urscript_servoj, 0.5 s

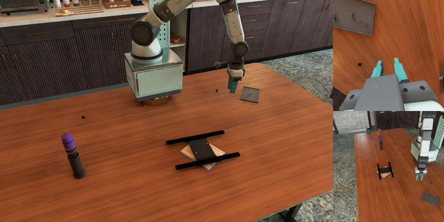R joints -55 45 5 114 -9 22 -5, 224 348 863, 0 1 -100, 95 -31 0, 32. Camera 1099 -329 1505, -76 28 -59, 35 94 -1
servoj([-0.9678, 0.7815, 0.0824, 1.9835, -0.1503, 0.3800, -0.0918])
rq_move(167)

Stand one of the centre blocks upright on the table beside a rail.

servoj([-1.0297, 0.7883, 0.1330, 2.0423, -0.2916, 0.3260, -0.2424])
